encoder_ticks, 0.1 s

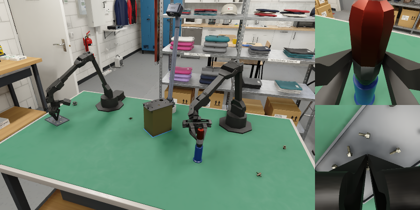R joints -36 18 108 0 55 24, 375 -700 775, -2 1 -100, -86 -51 1, 1. L joints 48 13 118 -90 60 -53, 478 273 897, 89 30 -34, 32 -95 -1, 33. Camera 1341 318 1507, -85 -26 -45, -29 96 0
1639,2256,3271,2044,2676,2316,1,2590,2200,3396,1025,2726,1444,33

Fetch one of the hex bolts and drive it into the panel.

1639,2256,3271,2041,2679,2320,0,2590,2200,3396,1025,2726,1444,28
